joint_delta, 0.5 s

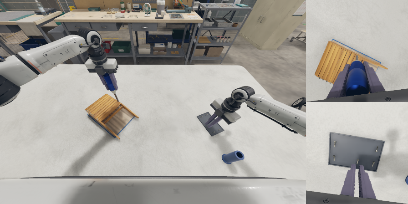R joints 43 61 -60 93 -103 78 94, 421 -341 36, -6 14 -99, -92 -39 0, 9. L joints 83 34 -81 70 -97 93 35, 573 237 198, 1 0 -100, -1 -100 0, 37. Torso joints 409. Base. Head 0 52. Camera 145 0 611, 62 0 -79, 0 -100 0

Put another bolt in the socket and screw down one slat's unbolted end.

R501499500499500501500501 L495499498498497493499463 B500500500 E500501
